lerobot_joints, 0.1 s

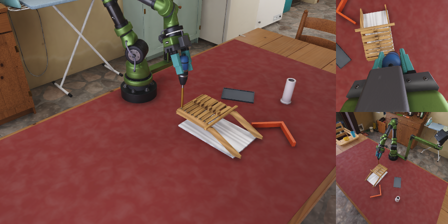R joints -35 -29 -25 133 -44 57 6, 302 -18 251, 49 -8 -87, 3 -99 10, 40. Camera 985 -755 771, -59 56 -58, 69 73 1
{"j1.pos": -35.3, "j2.pos": -29.1, "j3.pos": -25.0, "j4.pos": 132.8, "j5.pos": -43.6, "j6.pos": 56.9, "j7.pos": 6.2, "grip.pos": 43}

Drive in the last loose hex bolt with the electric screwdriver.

{"j1.pos": -34.9, "j2.pos": -29.8, "j3.pos": -23.8, "j4.pos": 133.4, "j5.pos": -44.2, "j6.pos": 57.2, "j7.pos": 7.0, "grip.pos": 0}
